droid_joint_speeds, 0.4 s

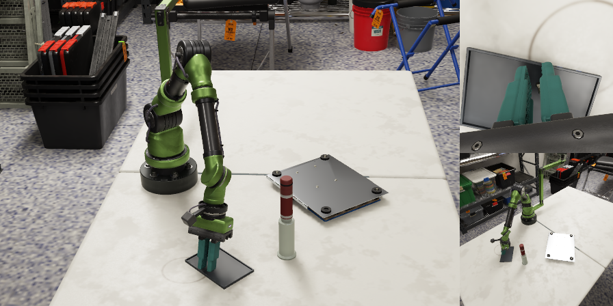R joints 48 36 -16 107 -19 32 -130, 176 -426 21, -11 -29 -95, -94 35 0, 14. Camera 422 -1718 1019, -12 87 -47, 99 11 -4

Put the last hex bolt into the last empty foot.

[0.01, 0.01, 0.01, 0.00, 0.00, -0.01, -0.01, 0.85]
